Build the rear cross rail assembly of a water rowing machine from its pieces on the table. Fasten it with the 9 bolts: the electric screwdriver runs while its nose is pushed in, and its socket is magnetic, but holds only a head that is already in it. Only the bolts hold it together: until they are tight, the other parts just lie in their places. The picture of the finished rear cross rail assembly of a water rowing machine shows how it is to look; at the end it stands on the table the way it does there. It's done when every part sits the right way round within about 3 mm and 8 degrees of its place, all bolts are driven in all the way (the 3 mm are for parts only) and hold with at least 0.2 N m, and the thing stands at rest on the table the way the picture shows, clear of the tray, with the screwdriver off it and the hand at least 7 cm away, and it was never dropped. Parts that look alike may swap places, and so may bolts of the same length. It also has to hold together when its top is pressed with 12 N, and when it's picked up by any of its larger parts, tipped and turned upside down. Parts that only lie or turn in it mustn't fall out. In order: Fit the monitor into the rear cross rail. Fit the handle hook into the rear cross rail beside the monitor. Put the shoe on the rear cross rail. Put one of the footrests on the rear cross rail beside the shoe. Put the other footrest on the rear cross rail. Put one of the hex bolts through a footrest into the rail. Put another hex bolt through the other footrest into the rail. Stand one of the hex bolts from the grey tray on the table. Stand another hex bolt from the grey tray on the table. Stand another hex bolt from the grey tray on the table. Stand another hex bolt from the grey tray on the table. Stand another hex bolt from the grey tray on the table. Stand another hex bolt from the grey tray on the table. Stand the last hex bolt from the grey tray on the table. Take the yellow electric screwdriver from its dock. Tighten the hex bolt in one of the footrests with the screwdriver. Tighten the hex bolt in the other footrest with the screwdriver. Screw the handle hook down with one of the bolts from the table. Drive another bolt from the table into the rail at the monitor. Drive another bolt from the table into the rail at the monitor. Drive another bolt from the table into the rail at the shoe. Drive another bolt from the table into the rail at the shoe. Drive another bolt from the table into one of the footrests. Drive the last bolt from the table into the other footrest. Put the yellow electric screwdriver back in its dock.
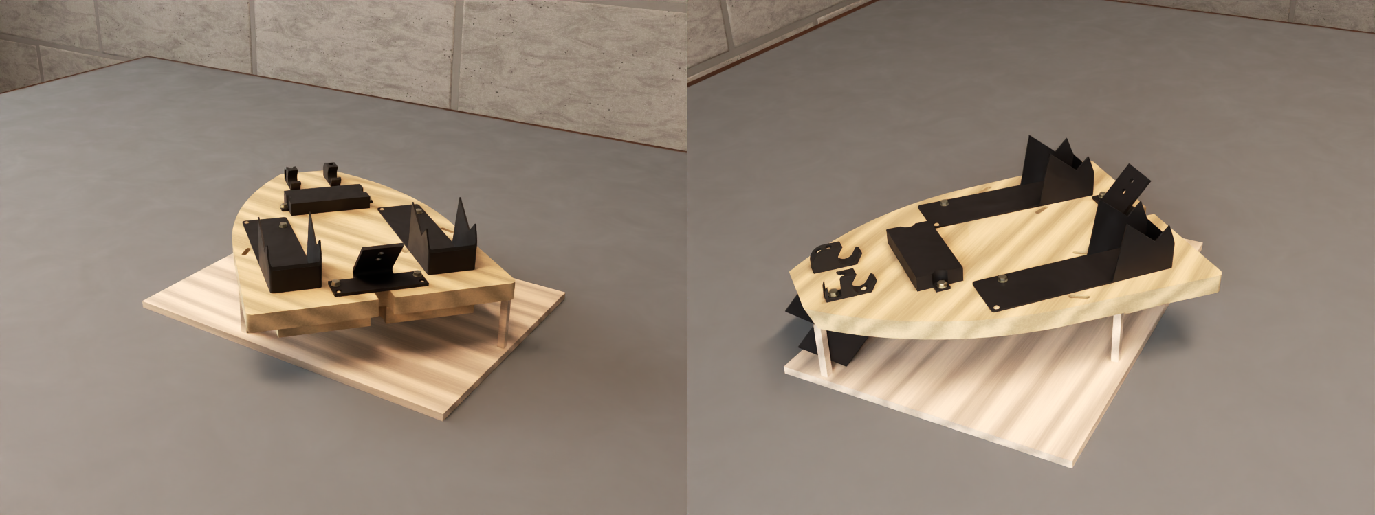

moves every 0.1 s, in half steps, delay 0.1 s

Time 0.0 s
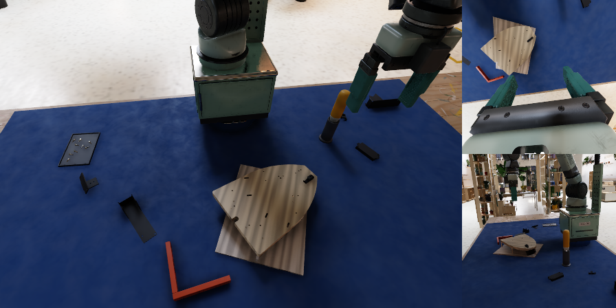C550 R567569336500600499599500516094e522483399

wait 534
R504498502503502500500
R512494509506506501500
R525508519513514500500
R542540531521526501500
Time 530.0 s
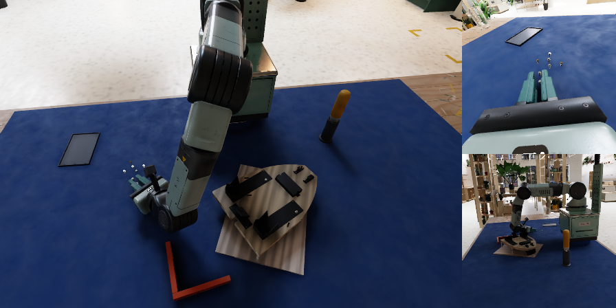C550 R430654354432534564569500573014e495561343

hold
hold
hold
hold
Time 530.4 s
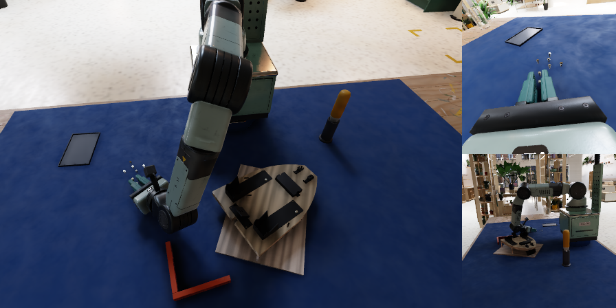C550 R430654354432534564569500573014e495561343

hold
hold
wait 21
R500490500
R502470499
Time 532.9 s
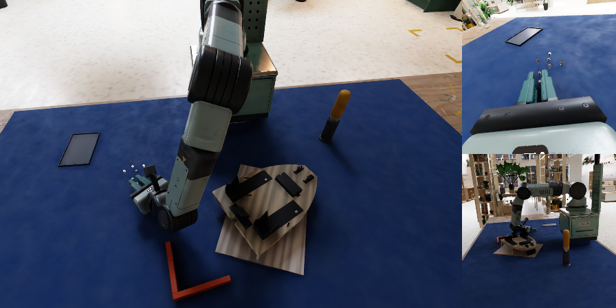C550 R430654354432534564569500573014e496560343

R513452490499498498505
R535440477495496494500
R560438466493496491504
R578444457489496489500
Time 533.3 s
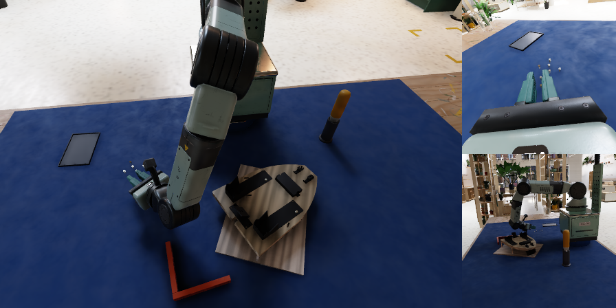C550 R435643351431538562567500574019e500546344

R585458459489494489500
R591464461490494487500
R596468463489494486505
R600472465489494486500
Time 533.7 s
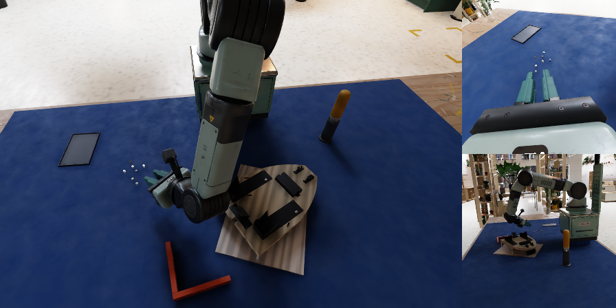C550 R457633341433551554563500577018e508533349

R602478471489494486508
R604480477488494484500
R604480484488494484500
R603480488489494486500
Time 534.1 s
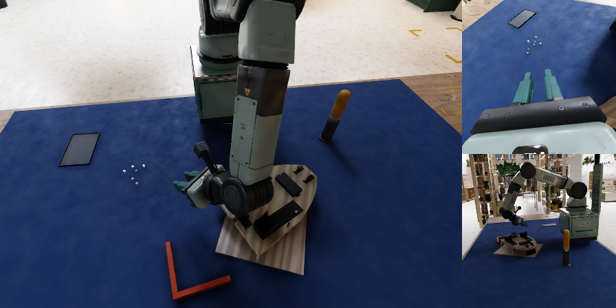C550 R476629336436561547560501580026e516524354

R608480491490492485505
R606480498490494485500
R605480507489494483500
R605480514489494483500
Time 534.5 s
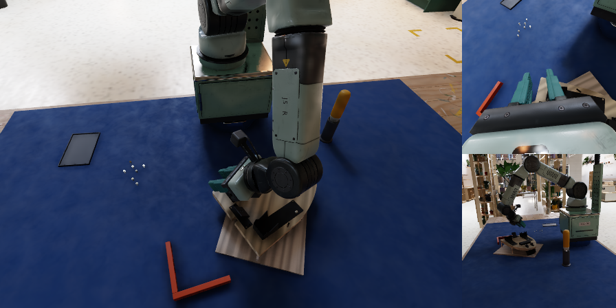C550 R499625335442571539556501583031e523516361

R604480520489492483505
R605480524489492483500
R599478526489494483500
R602478532491494482500
